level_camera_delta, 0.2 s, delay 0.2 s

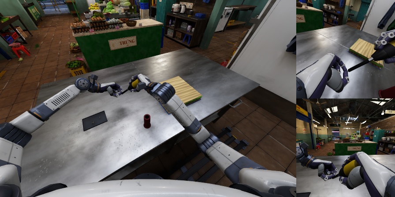R -91 371 428, -71 66 23, -9 -41 91, 27, tips 15 23 124, 23 65 125, 5 66 125, -10 43 56, -22 42 51. L -178 471 458, 71 66 -25, -28 -6 -96, 0, tips 18 -41 106, 19 -53 108, 7 -45 64, -10 -42 57, -22 -41 52. Base. Head 0 48. Camera 598, 0 74 67, 100 0 0

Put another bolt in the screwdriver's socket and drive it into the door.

R500499500500500500485t504530490i498489496m501489495r500500500l501499501 L503497498500500500500t500497498i501504498m500500500r500500500l500500500 B500500500
